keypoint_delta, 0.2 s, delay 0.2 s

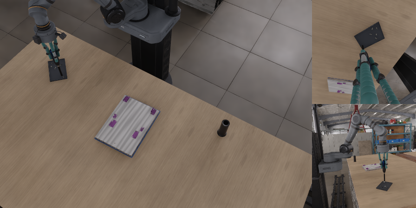R -505 1313 1119, 3 100 -9, -46 9 88, 30. Base. Camera 1475, 1 84 54, 100 -2 0

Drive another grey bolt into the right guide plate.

R461525587528468446546485402 B500500500
